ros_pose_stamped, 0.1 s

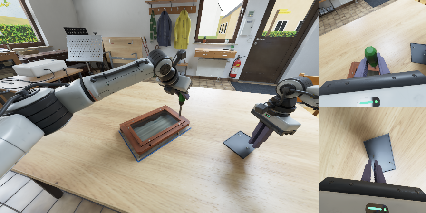R 483 -407 37, 0 0 -100, 100 10 0, 10. L 651 -116 178, 55 -45 -70, -64 -77 0, 30. Base. Camera 159 0 438, 84 0 -55, 0 -100 0
right_pose: {position: {x: 0.4832, y: -0.4073, z: 0.0369}, orientation: {x: 0.672, y: 0.741, z: 0.001, w: 0.000}}
right_gripper: {position: 0.0102}
left_pose: {position: {x: 0.6514, y: -0.1158, z: 0.1781}, orientation: {x: 0.868, y: -0.314, z: 0.362, w: 0.130}}
left_gripper: {position: 0.0296}
base: {forward: 0.0000, left: 0.0000, turn_left: 0.000}

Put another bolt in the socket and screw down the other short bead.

right_pose: {position: {x: 0.4830, y: -0.4072, z: 0.0371}, orientation: {x: 0.672, y: 0.741, z: 0.002, w: 0.000}}
left_pose: {position: {x: 0.6514, y: -0.1158, z: 0.1771}, orientation: {x: 0.868, y: -0.314, z: 0.362, w: 0.130}}
left_gripper: {position: 0.0001}
